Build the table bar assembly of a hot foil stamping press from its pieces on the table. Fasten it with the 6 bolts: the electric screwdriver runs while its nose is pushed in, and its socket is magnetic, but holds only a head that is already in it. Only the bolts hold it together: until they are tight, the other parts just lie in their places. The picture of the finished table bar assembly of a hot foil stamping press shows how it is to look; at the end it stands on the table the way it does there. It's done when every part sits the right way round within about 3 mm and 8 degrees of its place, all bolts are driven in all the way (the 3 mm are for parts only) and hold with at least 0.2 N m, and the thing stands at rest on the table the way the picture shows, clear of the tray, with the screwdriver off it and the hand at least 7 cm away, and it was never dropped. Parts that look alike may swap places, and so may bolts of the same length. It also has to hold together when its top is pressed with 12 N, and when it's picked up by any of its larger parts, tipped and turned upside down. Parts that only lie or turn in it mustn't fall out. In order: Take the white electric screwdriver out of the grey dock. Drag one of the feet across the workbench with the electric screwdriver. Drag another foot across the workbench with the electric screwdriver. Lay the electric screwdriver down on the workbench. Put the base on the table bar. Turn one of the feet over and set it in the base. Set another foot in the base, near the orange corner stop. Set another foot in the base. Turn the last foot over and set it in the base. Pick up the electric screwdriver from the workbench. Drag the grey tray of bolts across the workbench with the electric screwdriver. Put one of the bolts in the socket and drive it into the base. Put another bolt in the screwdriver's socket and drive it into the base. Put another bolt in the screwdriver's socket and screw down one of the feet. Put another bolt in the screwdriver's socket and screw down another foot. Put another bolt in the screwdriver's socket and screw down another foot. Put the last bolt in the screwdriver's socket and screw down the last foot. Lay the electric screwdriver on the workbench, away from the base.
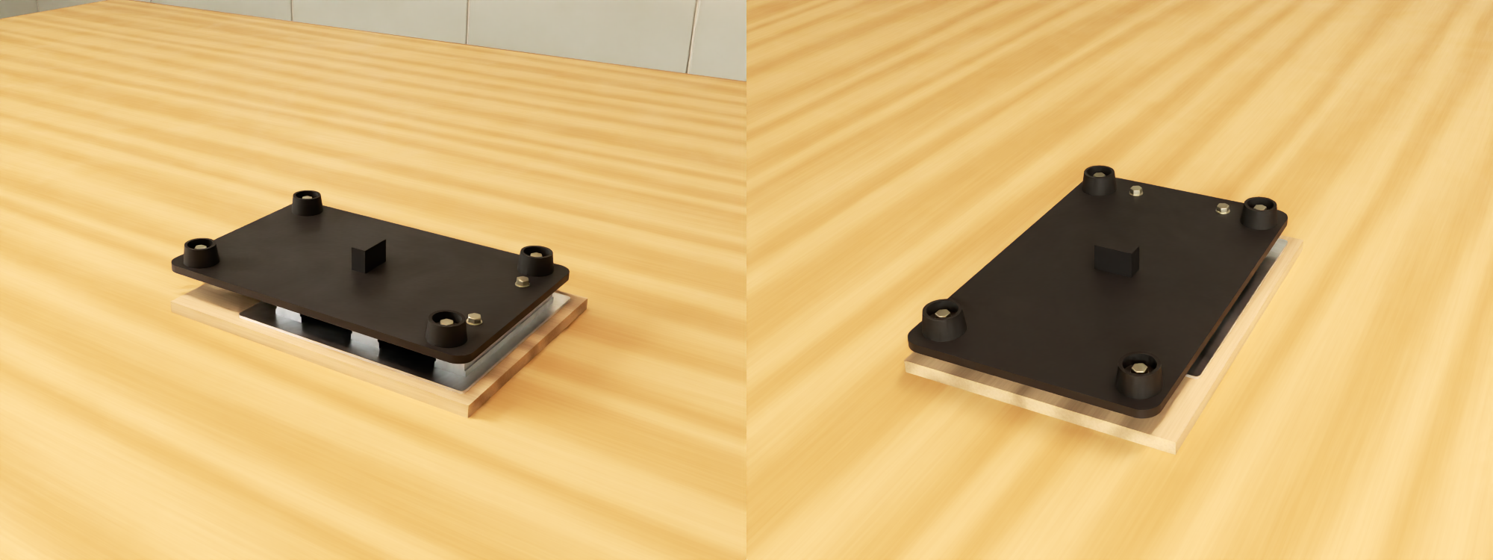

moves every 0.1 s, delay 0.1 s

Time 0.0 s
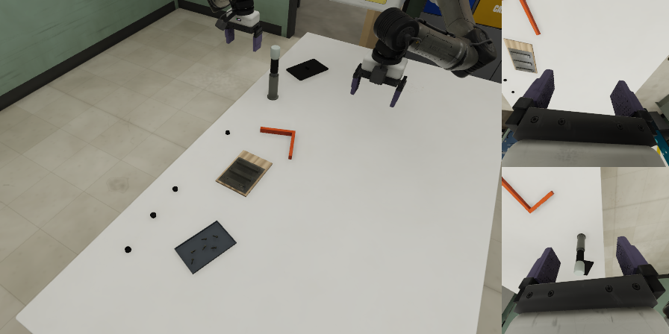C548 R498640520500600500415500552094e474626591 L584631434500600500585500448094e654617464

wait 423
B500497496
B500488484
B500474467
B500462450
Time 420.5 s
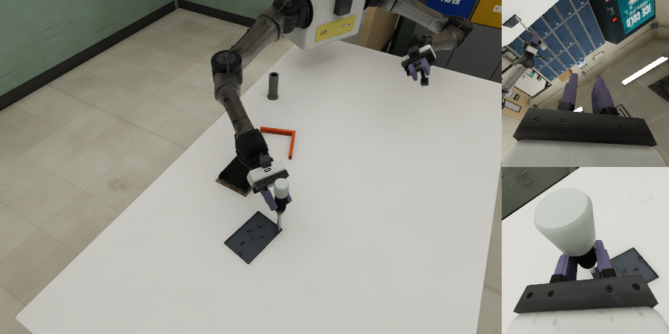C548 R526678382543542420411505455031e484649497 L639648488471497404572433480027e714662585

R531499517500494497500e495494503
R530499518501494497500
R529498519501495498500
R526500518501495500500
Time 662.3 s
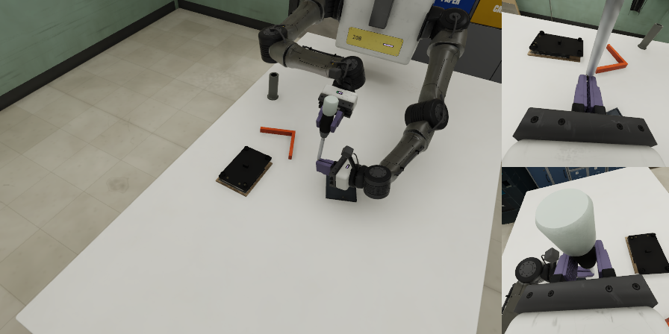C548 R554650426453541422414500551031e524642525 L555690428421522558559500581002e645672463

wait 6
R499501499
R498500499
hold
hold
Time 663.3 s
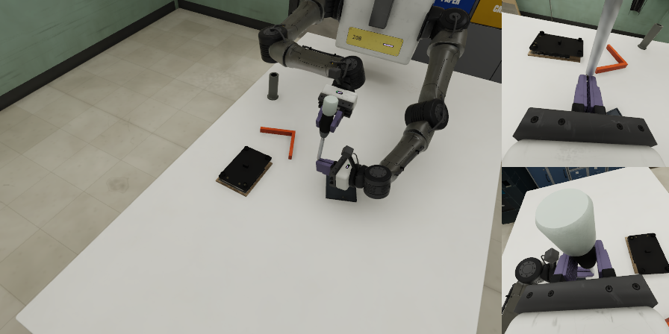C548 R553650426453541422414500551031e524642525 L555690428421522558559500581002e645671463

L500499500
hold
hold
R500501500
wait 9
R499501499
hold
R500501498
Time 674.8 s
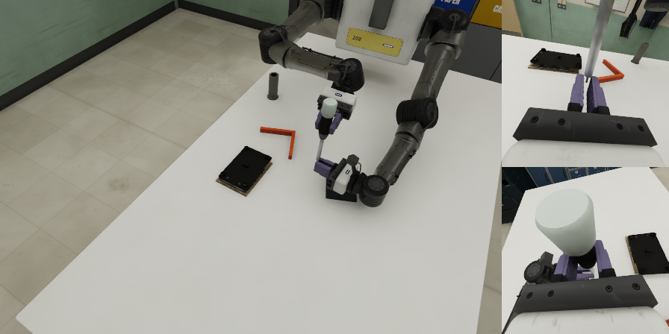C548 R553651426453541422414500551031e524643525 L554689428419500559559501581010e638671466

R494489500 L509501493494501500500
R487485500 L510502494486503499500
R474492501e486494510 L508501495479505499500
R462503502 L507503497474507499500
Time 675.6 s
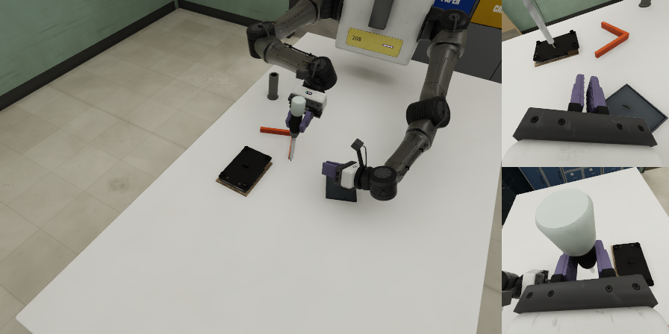C548 R528652428453541422414500551031e512643536 L561691426430538561572542556009e646668461

R455511503 L507504506472511499500
R456511502e486503516 L506502506473512499500e518497493
R455510502 L506502506473513499500
R454508502 L505502505474514499500
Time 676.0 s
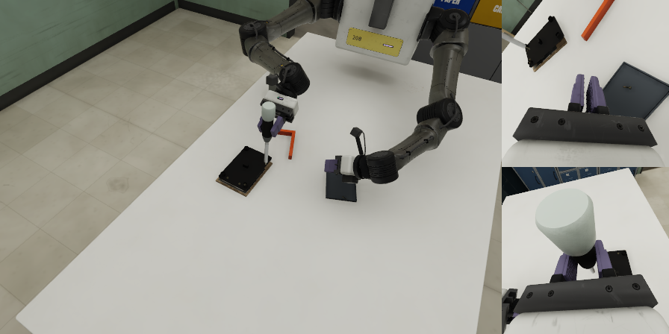C548 R509657429453541422414500551031e506646543 L564693429441562551579558521009e654668458

R455507503 L506503505475515499500
R457507504e491500512 L506502506475516498500
R458508503 L507501505475517498500
R460508501 L506501505476518498500
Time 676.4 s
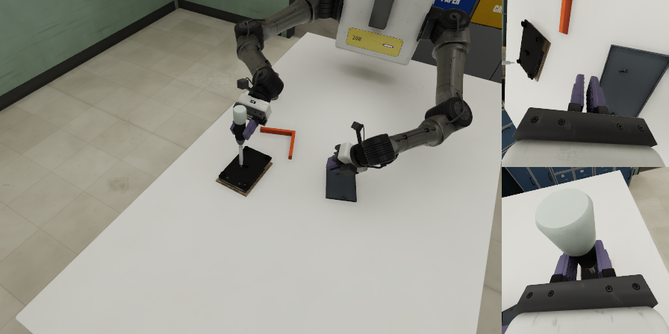C548 R490661431453541422414500551031e502647548 L566694431453580536580556479009e659666456

R468510499 L507501504477519497500
R478512499 L506500505478519497500
R489512499 L507500505478520496500
R496509499 L507502505479520496500e507490496
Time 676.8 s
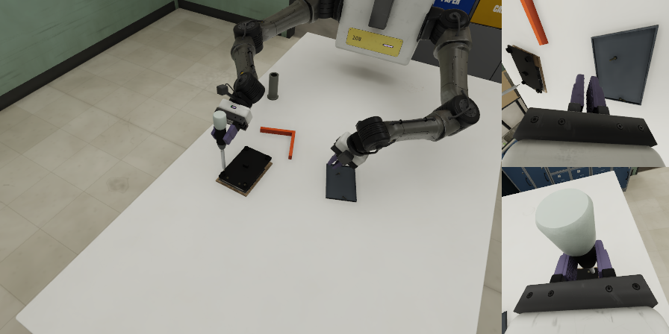C548 R479666430453541422414500551031e502649549 L569694434464591518570540441009e662663454

R500504499 L506503504480521496500
L504504502480522496500
L502507501481522495500
R500499500 L501509500483521495500
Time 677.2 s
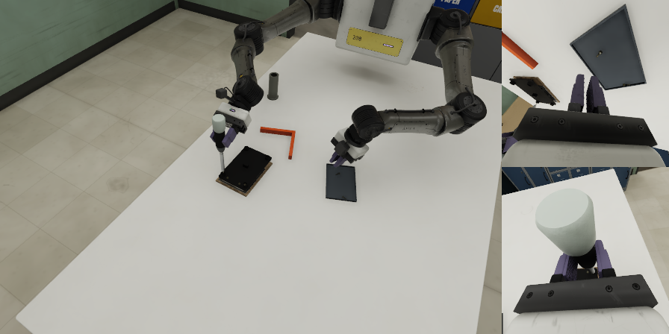C548 R480668430453541422414500551031e503649548 L571697435474596498544510411009e663660453

L501515499487516496500
L500521498492510498500
L500521498497505499500
L500515499
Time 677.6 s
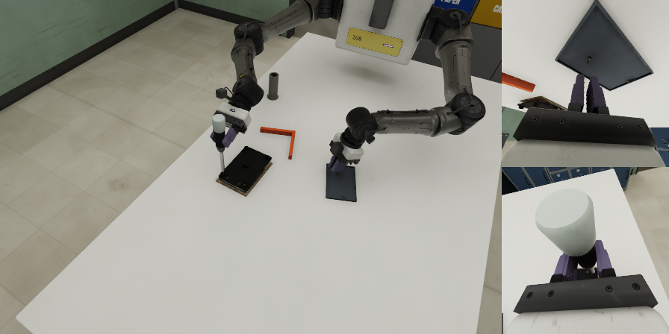C548 R480668430453541422414500551031e503649548 L571704434476597492532500405009e663662454

L499508499
hold
hold
hold
hold
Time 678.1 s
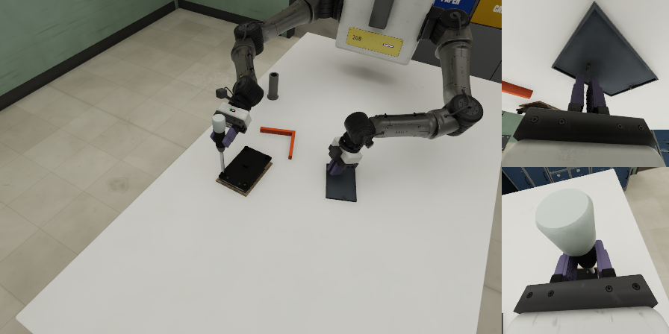C548 R480668430453541422414500551031e503649548 L571706434476597492532500405009e663663454

hold
hold
hold
hold
hold
L500500500
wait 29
R499501499
R499502498
R499502499
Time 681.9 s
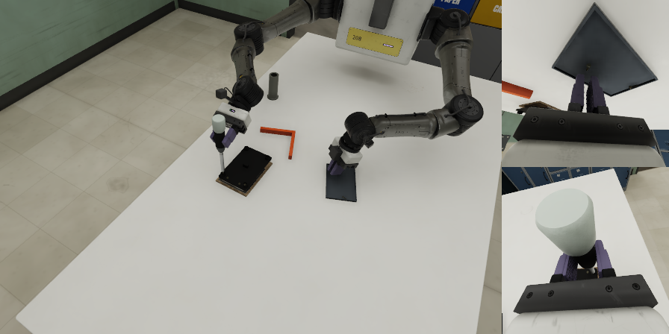C548 R479668430453541422414500551031e503650548 L571706434476597492532500405009e663663454

R499502500
R499502500
R499501500
R500501500
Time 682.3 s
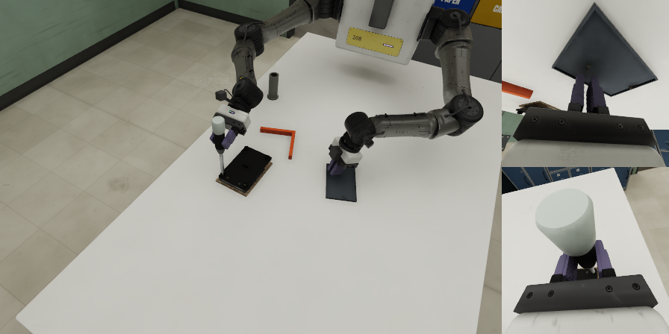C548 R479669430453541422414500551031e503650548 L571706434476597492532500405009e663663454

hold
R500500500
hold
hold
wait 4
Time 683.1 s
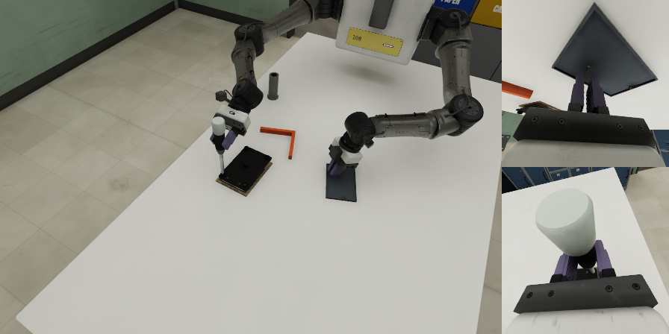C548 R479670430453541422414500551031e503651548 L571706434476597492532500405009e663663454

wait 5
R500500500
R499501500
R499501500
R499501500
R500501500
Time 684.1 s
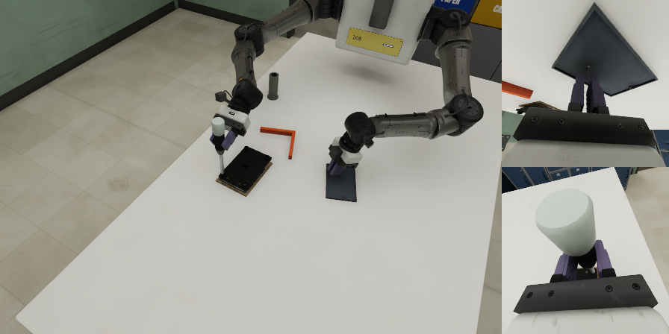C548 R479671430453541422414500551031e503651548 L571706434476597492532500405009e663663454

R500502500
hold
R500502500
hold
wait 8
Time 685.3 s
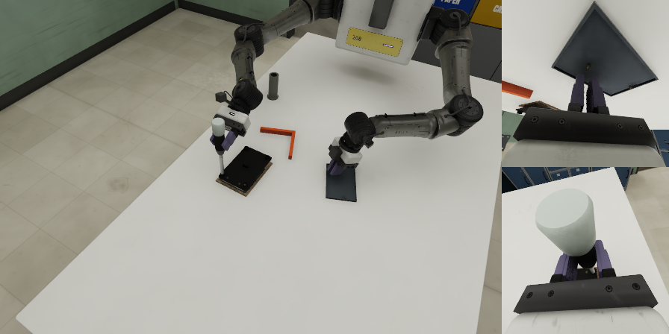C548 R479671430453541422414500551031e503651548 L571706434476597492532500405009e663663454

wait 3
R502501500
R503501501
R502501501
R498500500
R499500498
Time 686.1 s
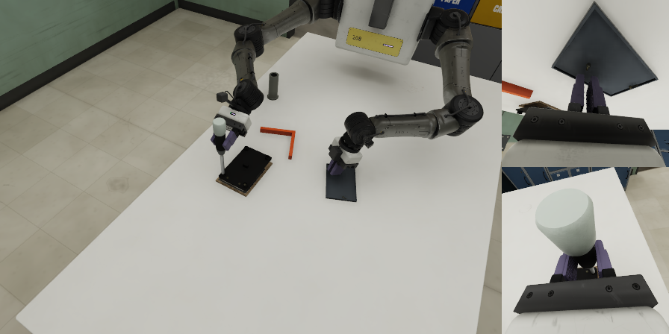C548 R479671430453541422414500551031e503651548 L571706434476597492532500405009e663663454

R501500498
R501499500
R499500502e498498502
R499500501
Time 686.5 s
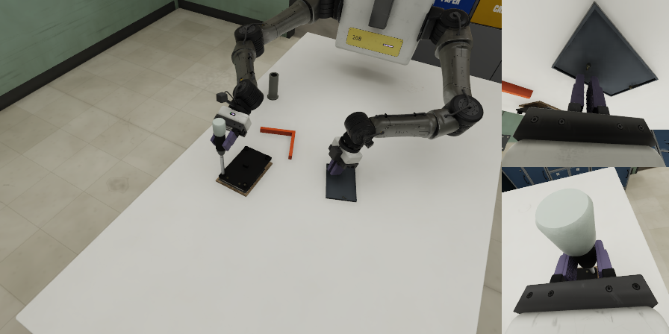C548 R479671430453541422414500551031e503651548 L571706434476597492532500405009e663663454

R499500498 L500500500
R500500498
R502499501
R501500501
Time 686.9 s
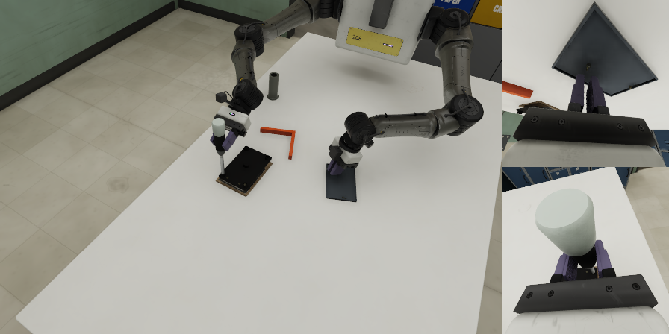C548 R480671430453541422414499552031e503651548 L571706434476597492532500405009e663663454

hold
hold
R500500499
hold
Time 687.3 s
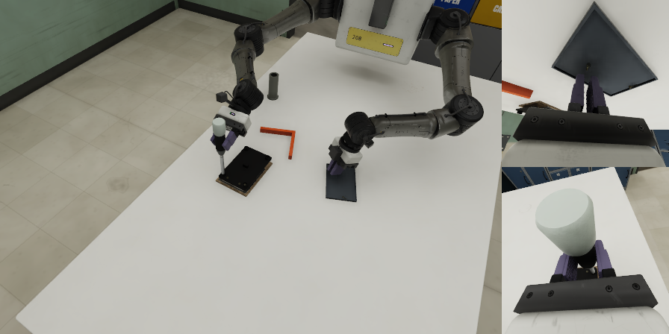C548 R479671430453541422414499551031e503651548 L571706434476597492532500405009e663663454

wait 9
R500501500
R500502500
R500503500
R500504500
R500504501
R501505501
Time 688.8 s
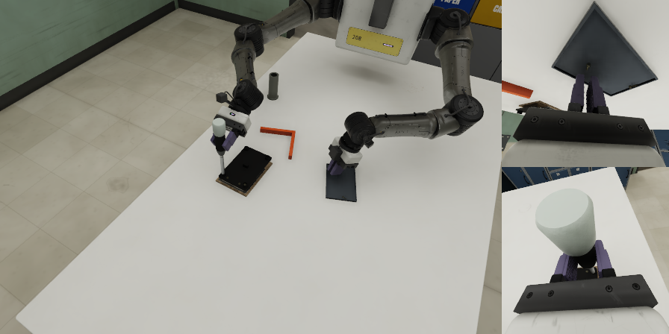C548 R479671430453541422414500551031e503651548 L571706434476597492532500405009e663663454

R501506502
R500505502
R500505501
R500505501
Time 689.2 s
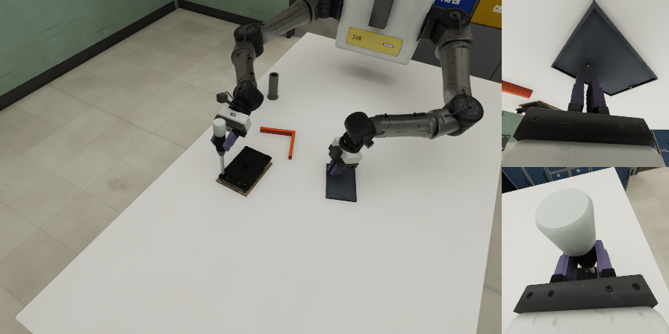C548 R480672430453540421414500551031e503652549 L571706434476597492532500405009e663663454

hold
R501505501
hold
hold
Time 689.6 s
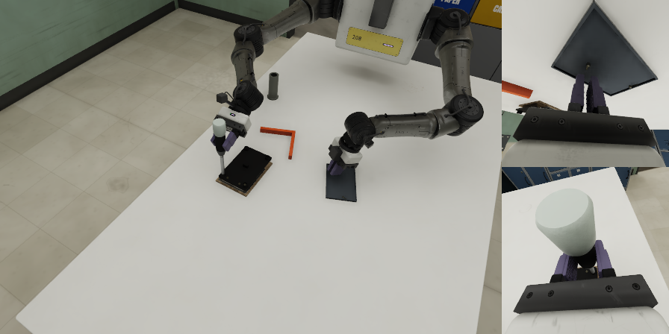C548 R480672430453540422414500551031e503652549 L571706434476597492532500405009e663663454

R500505501
hold
hold
hold
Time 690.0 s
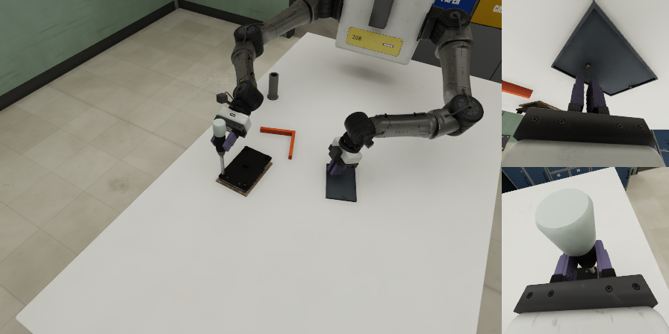C548 R480672430453540422414500551031e503652549 L571706434476597492532500405009e663663454

hold
hold
hold
hold
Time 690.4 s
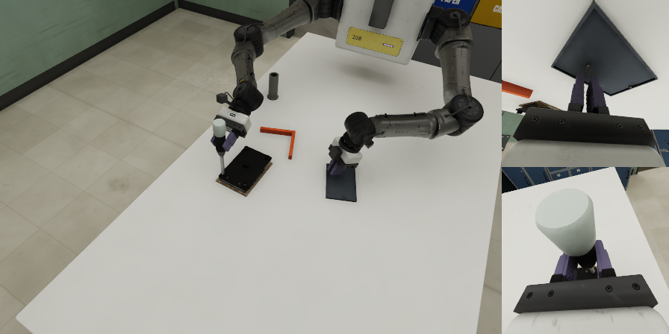C548 R479672430453540422414500551031e503652549 L571706434476597492532500405009e663663454

R501505500
hold
hold
hold
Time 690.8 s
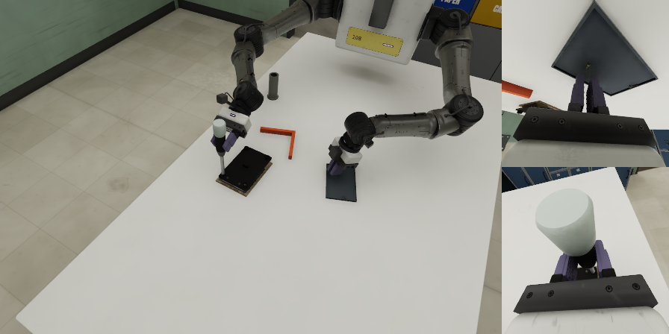C548 R480672430453541422414500551031e503652549 L571706434476597492532500405009e663663454

hold
hold
hold
R501505501
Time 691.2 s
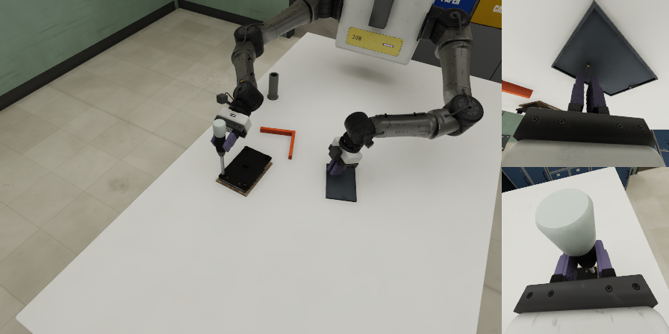C548 R480672430453541422414500551031e503652549 L571706434476597492532500405009e663663454

hold
hold
R500505501
hold
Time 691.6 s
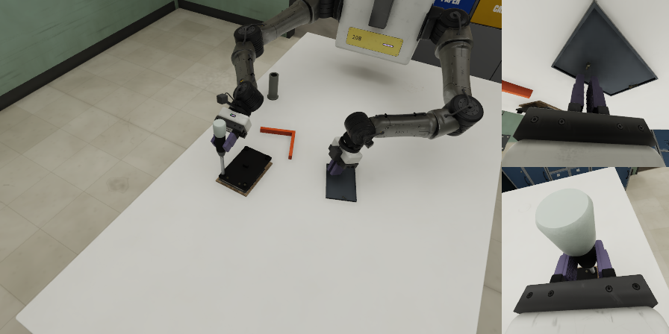C548 R480672430453540422414500551031e503652549 L571706434476597492532500405009e663663454

R500505502
hold
hold
R501505501
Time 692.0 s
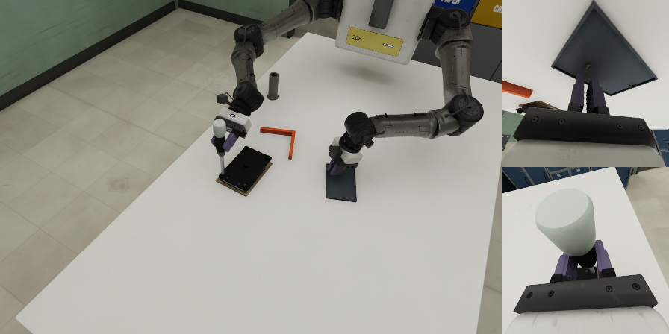C548 R480673430453540421414500551031e503652549 L571706434476597492532500405009e663663454

hold
hold
R500505500
hold
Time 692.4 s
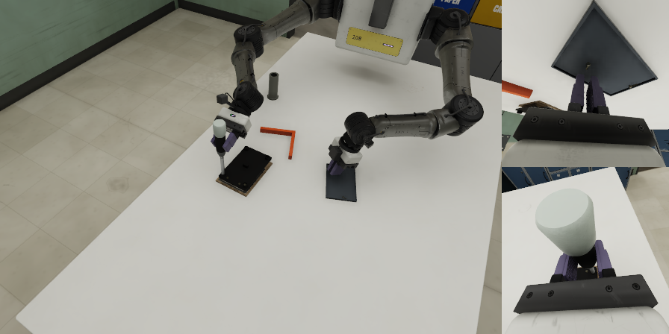C548 R480673430453540421414500551031e503652549 L571706434476597492532500405009e663663454

R501505501
hold
hold
hold
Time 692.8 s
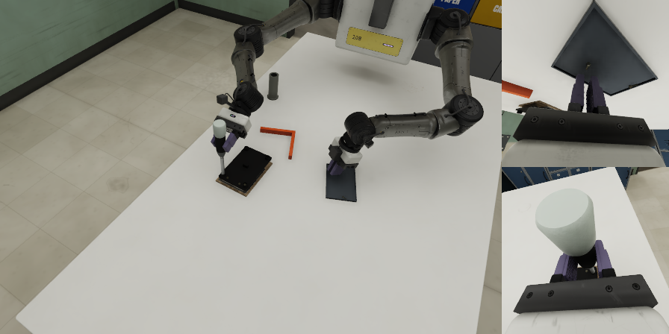C548 R480673430453540421414500551031e503653549 L571706434476597492532500405009e663663454

hold
hold
hold
hold
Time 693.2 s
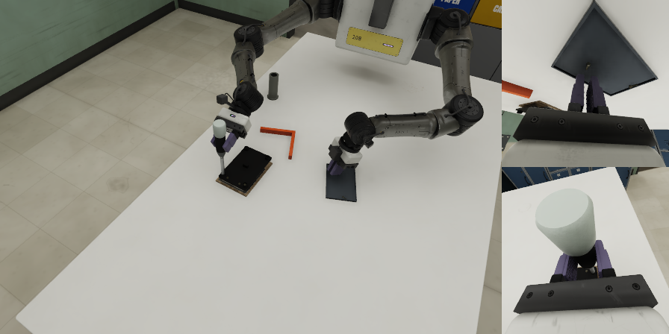C548 R480673430453540422414500551031e503653549 L571706434476597492532500405009e663663454

hold
hold
hold
hold
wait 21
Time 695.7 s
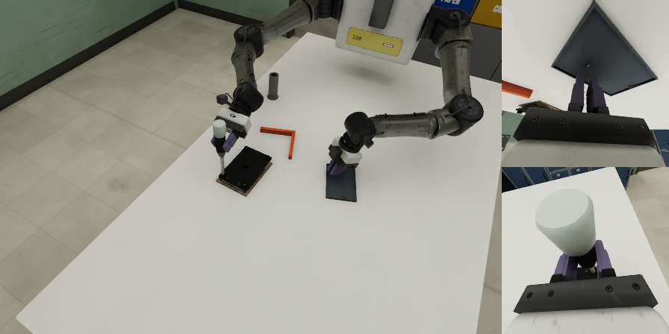C548 R480673430453540422414500551031e503653549 L571706434476597492532500405009e663663454

hold
hold
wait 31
R500504500
R500501500500499500500
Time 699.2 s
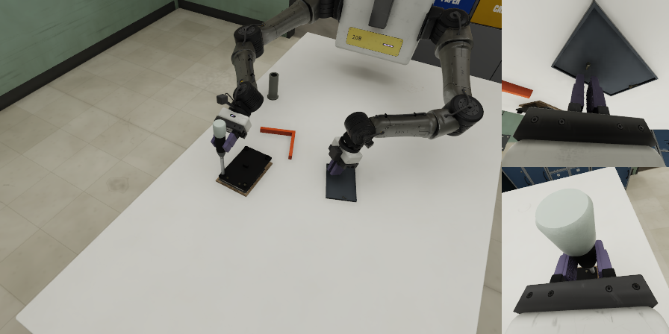C548 R480673430453540422414500551031e503652549 L571706434476597492532500405009e663663454

R500499499500497500500
R499498499500496500500
R498498499500497500500
R499498499
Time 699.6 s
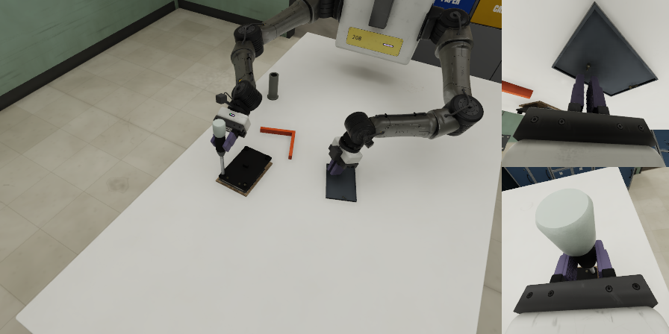C548 R479672430456541420412500548031e502651549 L571706434476597492532500405009e663663454

R499497499
R499496499
hold
R499495499
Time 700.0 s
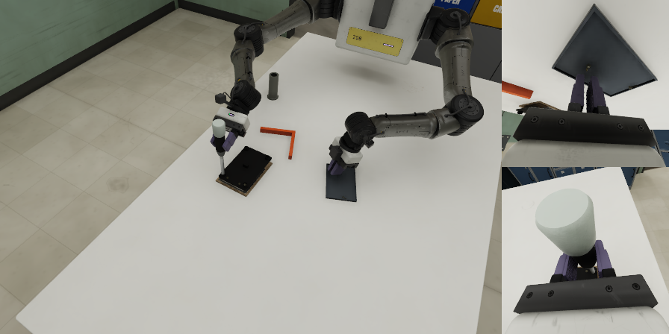C548 R479672430457541420412500547031e502651549 L571706434476597492532500405009e663663454

hold
R499497500
R500497500
R501496500
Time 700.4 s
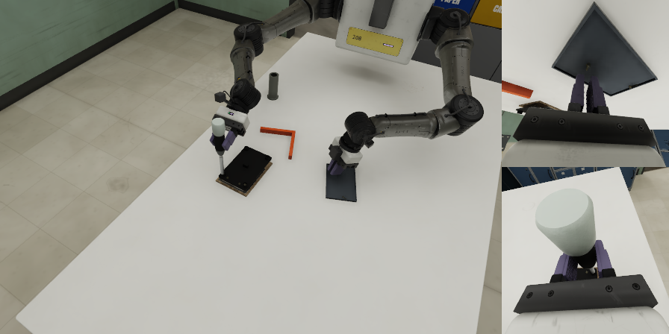C548 R479670430457541420412500547031e502651549 L571706434476597492532500405009e663663454

R501493499 L500503500
R501488499500501500500 L500507500500501500500
R500485499500502500500e500490498 L501509501500502500500
R499485500500503500500 L501510501500502500500
